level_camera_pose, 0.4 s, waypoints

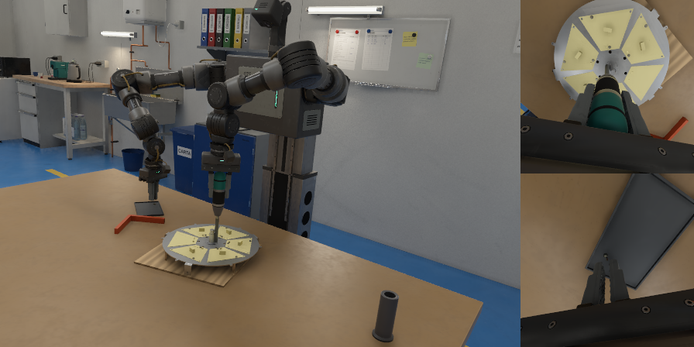R -383 558 1575, 0 100 0, -48 0 -88, 8. L -94 396 1188, -1 100 -1, -99 -1 -12, 36. Base. Camera 1353, 2 26 96, 100 -7 0
R404640644500600500452500412008 L477599547499600499401499488036 B500500500

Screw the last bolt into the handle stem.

R404644644499600500455500411012 L476594547499600499401499488000
